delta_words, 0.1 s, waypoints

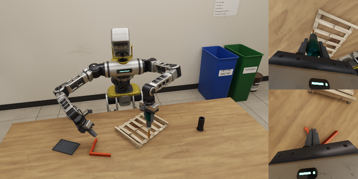R -286 859 931, 47 88 8, 79 -38 -48, 2. L 64 757 947, 1 100 0, -75 0 66, 37. Base. Camera 931, -2 50 87, 100 4 0

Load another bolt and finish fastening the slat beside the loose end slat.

R right 99 up 5 away 30 tipaway 19 cw 19 tipright 20 close 2 L down 5 cw 1 close 10 B501500500
